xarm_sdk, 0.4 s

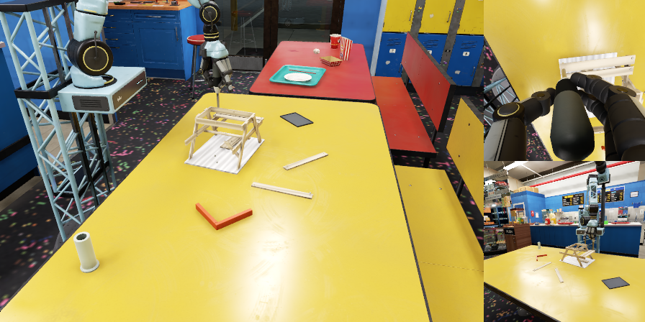R 500 170 244, 4 -1 -100, 91 -41 4, 24, tips 0 -22 175, 30 18 178, 0 25 177, -30 95 177. Base. Camera 826 -1326 729, -12 86 -49, 99 14 -1
arm.set_servo_cartesian([499.6, 169.8, 244.2, 177.8, -0.3, 66.1])
arm.set_gripper_position(133)
arm.move_thumb(0.0, -21.7, 175.1)
arm.move_index(30.3, 17.8, 177.5)
arm.move_middle(0.0, 25.4, 177.5)
arm.move_ring(-30.3, 94.7, 176.5)
base.move(0.0, 0.0, 0.0)

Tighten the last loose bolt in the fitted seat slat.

arm.set_servo_cartesian([499.7, 170.0, 242.1, 177.8, -0.3, 66.1])
arm.set_gripper_position(51)
arm.move_thumb(0.0, 1.0, 165.4)
arm.move_index(30.3, -1.2, 169.5)
arm.move_middle(0.0, 3.8, 169.6)
arm.move_ring(-30.3, 94.4, 176.7)
base.move(0.0, 0.1, 0.0)
